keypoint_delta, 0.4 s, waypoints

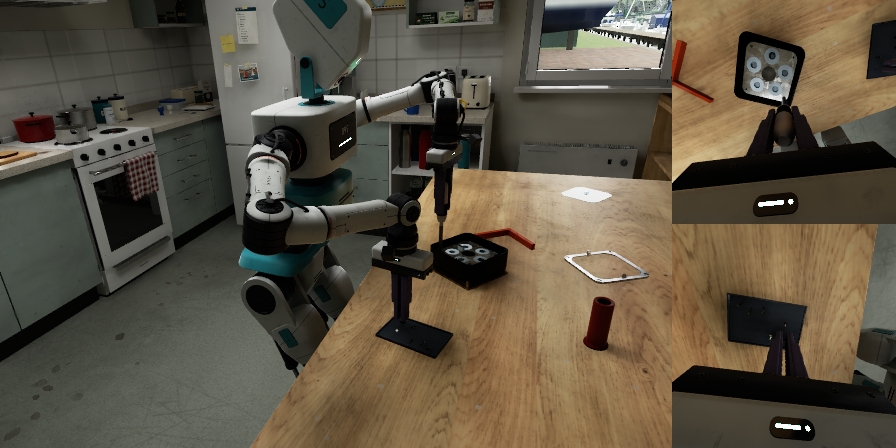R 122 611 899, 0 100 0, -82 0 58, 6. L 268 457 1172, 0 100 -1, -59 -1 -81, 29. Base. Camera 650, -2 39 92, 100 5 0

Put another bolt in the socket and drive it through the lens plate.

R501500500502500497495500503 L500503500518500525484500478 B500500500
